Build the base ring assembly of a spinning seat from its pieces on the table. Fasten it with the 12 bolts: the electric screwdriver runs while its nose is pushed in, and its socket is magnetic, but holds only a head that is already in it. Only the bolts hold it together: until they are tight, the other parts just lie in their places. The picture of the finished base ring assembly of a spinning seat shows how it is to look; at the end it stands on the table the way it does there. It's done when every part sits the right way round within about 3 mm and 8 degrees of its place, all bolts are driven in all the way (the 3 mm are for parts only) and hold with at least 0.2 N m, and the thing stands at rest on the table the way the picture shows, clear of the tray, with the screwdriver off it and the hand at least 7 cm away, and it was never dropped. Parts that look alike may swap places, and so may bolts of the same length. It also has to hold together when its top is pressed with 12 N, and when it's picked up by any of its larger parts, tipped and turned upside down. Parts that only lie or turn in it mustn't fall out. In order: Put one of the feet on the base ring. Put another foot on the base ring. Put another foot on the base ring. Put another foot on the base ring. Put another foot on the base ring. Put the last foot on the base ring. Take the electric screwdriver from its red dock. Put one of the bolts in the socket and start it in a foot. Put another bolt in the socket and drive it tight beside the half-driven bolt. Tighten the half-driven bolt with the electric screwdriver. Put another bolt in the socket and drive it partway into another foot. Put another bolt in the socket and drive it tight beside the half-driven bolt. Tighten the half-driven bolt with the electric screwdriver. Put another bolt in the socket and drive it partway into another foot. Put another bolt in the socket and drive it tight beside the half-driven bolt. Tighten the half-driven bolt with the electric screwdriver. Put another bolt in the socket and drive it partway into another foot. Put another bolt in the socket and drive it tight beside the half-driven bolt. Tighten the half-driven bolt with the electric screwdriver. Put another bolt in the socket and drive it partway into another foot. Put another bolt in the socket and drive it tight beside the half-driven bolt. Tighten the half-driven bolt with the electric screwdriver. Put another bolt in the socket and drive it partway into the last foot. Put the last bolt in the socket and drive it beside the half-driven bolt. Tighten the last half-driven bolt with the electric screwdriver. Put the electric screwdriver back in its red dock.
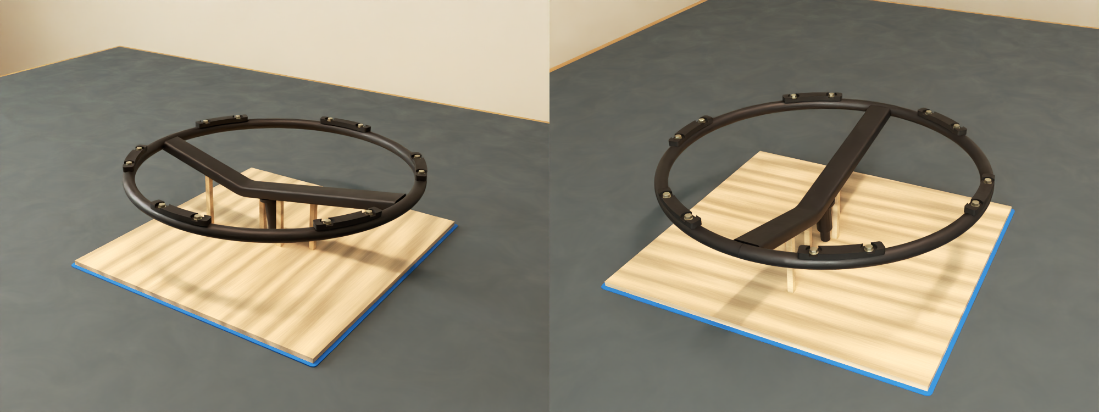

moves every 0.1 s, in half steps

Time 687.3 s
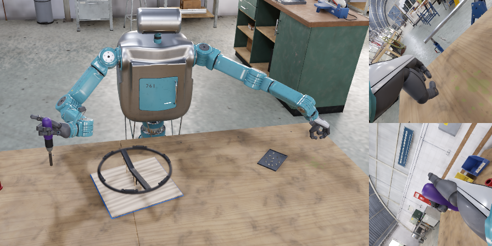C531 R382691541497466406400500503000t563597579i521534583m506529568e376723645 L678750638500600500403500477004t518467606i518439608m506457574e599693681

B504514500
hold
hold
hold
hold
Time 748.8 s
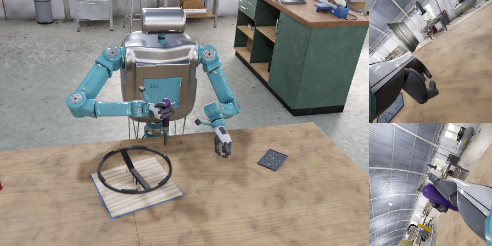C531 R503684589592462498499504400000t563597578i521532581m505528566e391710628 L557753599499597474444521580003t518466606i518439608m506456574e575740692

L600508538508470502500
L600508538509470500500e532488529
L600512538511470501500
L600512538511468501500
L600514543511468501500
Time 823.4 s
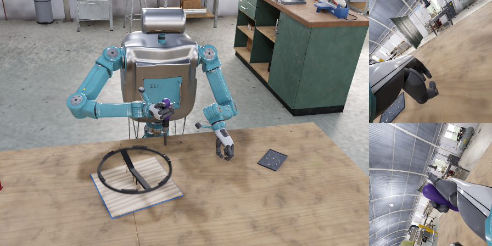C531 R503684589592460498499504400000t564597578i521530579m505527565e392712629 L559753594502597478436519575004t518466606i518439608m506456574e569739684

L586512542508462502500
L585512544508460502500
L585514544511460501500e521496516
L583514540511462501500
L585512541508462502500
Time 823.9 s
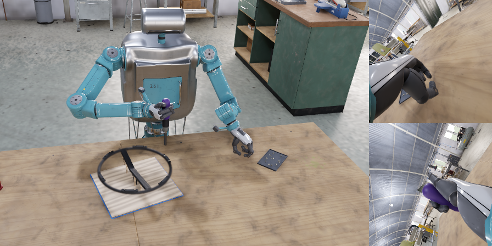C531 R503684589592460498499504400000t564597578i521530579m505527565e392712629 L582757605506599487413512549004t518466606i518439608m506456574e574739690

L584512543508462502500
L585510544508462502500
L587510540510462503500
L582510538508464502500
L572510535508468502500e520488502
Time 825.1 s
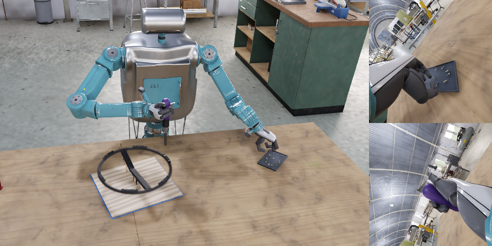C531 R503684589592460498499504400000t564597578i521530579m505527565e392712629 L611761620506600500400506506004t518466606i518439608m506456574e580736692

hold
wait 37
L502506496
L502516492500502500500
L501526485497504501500
L502536479497504501500
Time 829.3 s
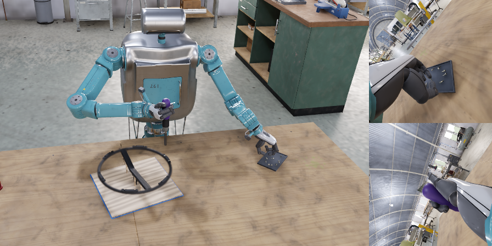C531 R503684589592460498499504400000t564597578i521530579m505527565e392712629 L612765618505600499400505508004t518466606i518439608m506456574e579736692

L502538479500504500500
L501534485
L499526493
L498516499
L497508501
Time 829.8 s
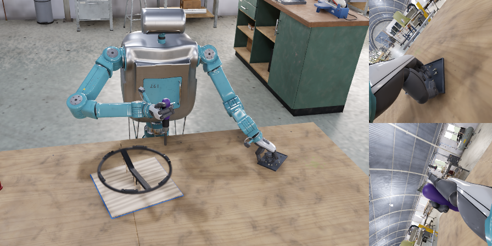C531 R503684589592460498499504400000t564597578i521530579m505527565e392712629 L612772615505600500401505509004t518466606i518439608m506456574e577737690

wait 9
Lt500501500
hold
hold
hold
hold
hold
hold
hold
hold
Lt500500501
hold
hold
hold
hold
hold
hold
hold
hold
Lt500500499
hold
hold
hold
hold
hold
hold
Lt500500501
hold
L502502501
hold
hold
L500504500t500499500
Lt500498499i500502499m500500499
Lt501496498i501504498m500500497
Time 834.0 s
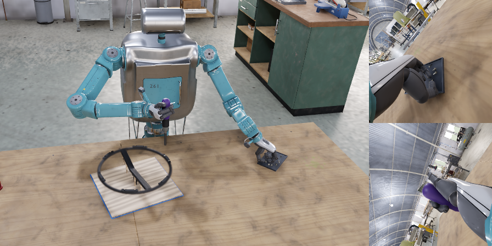C531 R503684589592460498499504400000t564597578i521530579m505527565e392712629 L612772615505600499401505509002t518465606i518440607m506456573e577737690

Li501504498
Lt500498499i500502499m500500497
Lt500498500i500502500m500500497
Lt500498500m500500497
Li500502500m500500497
Lt500497499i500502500m500500497
Lm500500497
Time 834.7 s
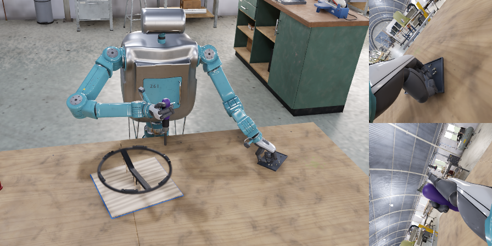C531 R503684589592460498499504400000t564597578i521530579m505527565e392712629 L611772615505600499401505509000t518462605i519445606m506456567e577737690

Lt500498500m500500497
Lt500498500i500501500m500499498
L500504500t500498500i500502500m500499498
Lt500498499
Lt500497499i500502499
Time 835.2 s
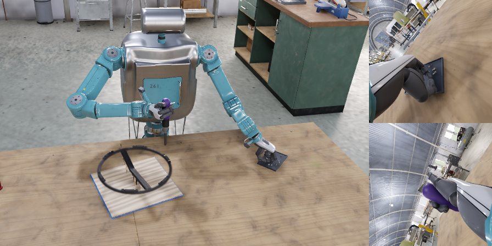C531 R503684589592460498499504400000t564597578i521530579m505527565e392712629 L611772615505600499401505509000t518460605i519447607m506455563e577737690

L502502501i500502499
hold
hold
hold
hold
Li500503499
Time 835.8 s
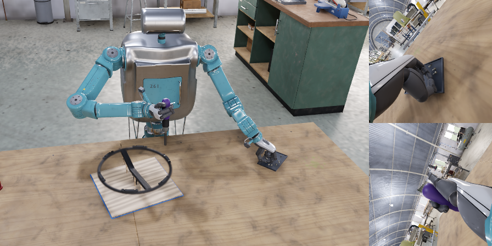C531 R503684589592460498499504400000t564597578i521530579m505527565e392712629 L612772615505600499401505509000t518460605i519446607m506455563e577737690

L500504500
hold
hold
Lt501497499i501503498
Le423534483
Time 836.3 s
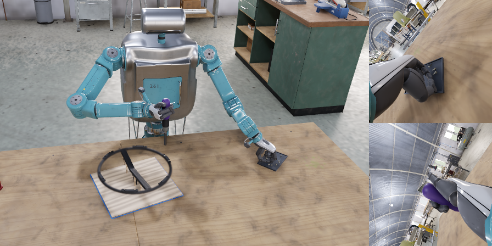C531 R503684589592460498499504400000t564597578i521530579m505527565e392712629 L612772615505600499401505509000t518460605i519447607m506455563e577737690

hold
L497502505t500497499
L499488502
L500476500
L498466504499502497500
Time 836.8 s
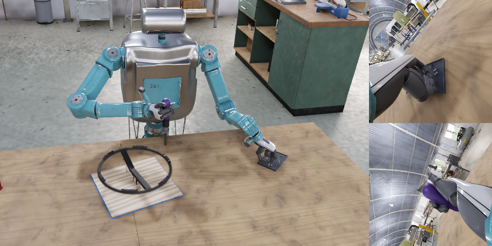C531 R503684589592460498499504400000t564597578i521530579m505527565e392712629 L611770615505600500401505509000t518459605i520447607m506455563e568741688

L499460511501504494500
L496458525506510489500
L492458536508516486500
L486462547509520480500
L485464553511524476500
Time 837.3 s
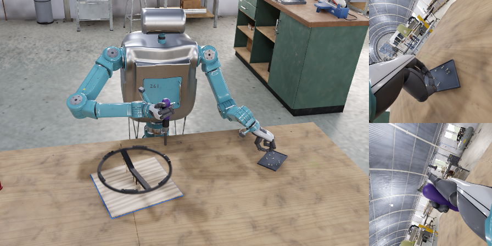C531 R503684589592460498499504400000t564597578i521530579m505527565e392712629 L610759623517599503403516520000t518459605i520447607m506455563e570743695

L482466554512526474500
L481466551513526473500
L478466549513526473500
L477466547513526473500e531490556
L475466541513524473500
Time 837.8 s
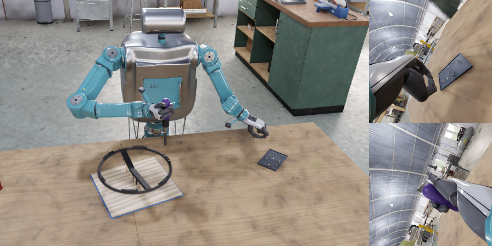C531 R503684589592460498499504400000t564597578i521530579m505527565e392712629 L605750637542591506418535545000t518459605i520447607m506455563e577743711

R502496501 L474468536513524473500
R505488503498498499500 L473468529513526475500e504498539
R510474507497496496500 L473468524513526475500e485510535
R516454513493492492500 L469470520513526473500e485510533
R524434518490486490500 L465472515511526472500
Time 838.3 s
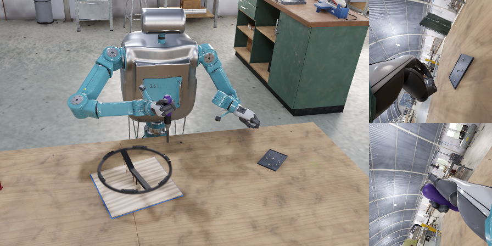C531 R505678590590457502503501400000t564597578i521530579m505527565e394711628 L598740644564577503442546567000t518459605i520447607m506455563e578743722

R533418523486482488500 L464472508511526472500
R541412529484480487500 L463474501512526474500
R545410534484478487500 L461478492512524474500
R549414536485478490500e555476475 L459478487513526473500
R558422536487478495500 L457480483513526473500
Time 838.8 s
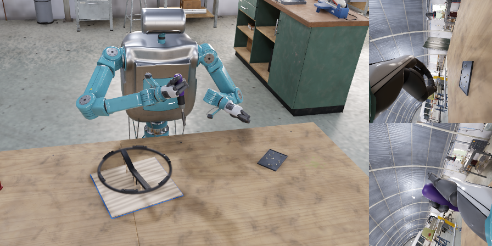C531 R516656599582448525521487403000t564597578i521530579m505527565e406707622 L588733643581558493472548583000t518459605i520447607m506455563e581741724

R569436537487476500500 L456484481512526474500
R581460535491478504500 L453488473512526474500
R589486530494482511500 L453490465512526474500
R591518517499488515500 L452494463512526474500e504498472
R588542505503496515500 L451496460513528473500
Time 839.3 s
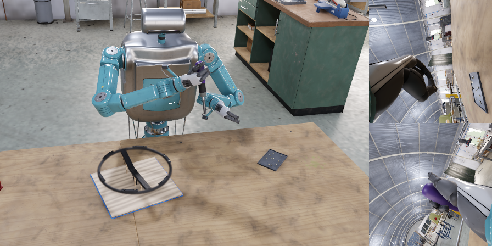C531 R537648608578454543539482410000t564597578i521530579m505527565e425701618 L576729635589539478504541591000t518459605i520447607m506455563e581741718

R581564494508504515500 L450500455511528472500
R569578485509508516500 L448502449510526473500
R561586476512512516500 L445506445512526474500
R552590471516514513500 L445510443512528474500
R541586474515516510500 L446514439512528474500
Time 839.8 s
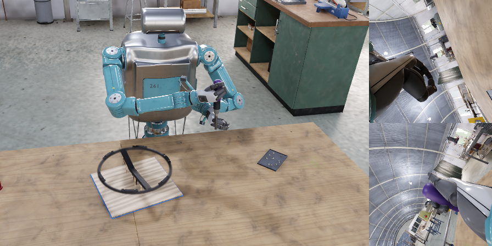C531 R555668604586460533534495406000t564597578i521530579m505527565e438704621 L562729620589520459535526590000t518459605i520447607m506455563e579741709

R530580478514516508500 L446516436512528474500t501497499e497494455
R514564483511512506500 L446520436513528473500
R503548490507508504500 L446524436513528473500
R495526497 L443526437512526474500
R493512501 L445526438512526474500
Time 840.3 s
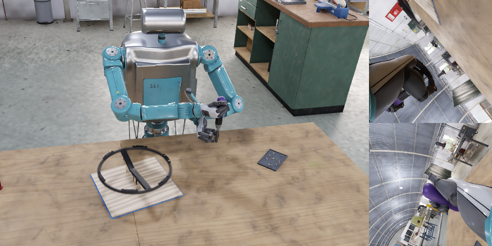C531 R559683600590461522525504403000t564597578i521530579m505527565e441711625 L547734602580504440560505580000t518459606i520447607m506455563e577740697

L450524446512524477500
R499500502499500502500 L459522455510522481500e495486463
L470516468507516488500
R500498500 L482510479504510493500
L491504491
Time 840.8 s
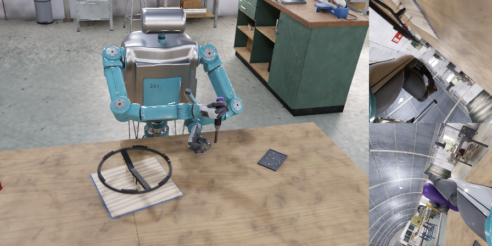C531 R558684600590461522525504403000t564597578i521530579m505527565e441712625 L537739591569497428571489569000t518459606i520447607m506455563e575738689

L496500498
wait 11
L500500500
hold
hold
R492498498
